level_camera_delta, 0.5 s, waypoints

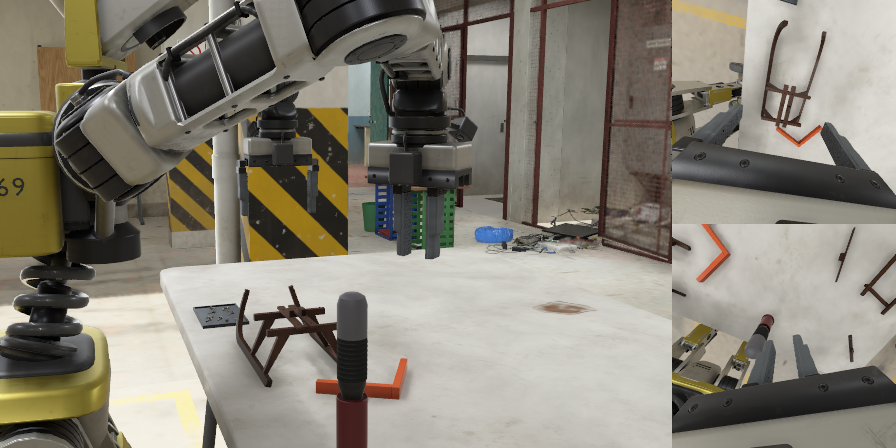R 96 162 828, 1 100 2, 84 0 -54, 26. L -101 174 1250, 0 100 0, 95 0 32, 110. Base. Camera 447, 0 16 99, 100 0 0

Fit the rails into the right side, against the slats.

R576538452513525489500 L500500500
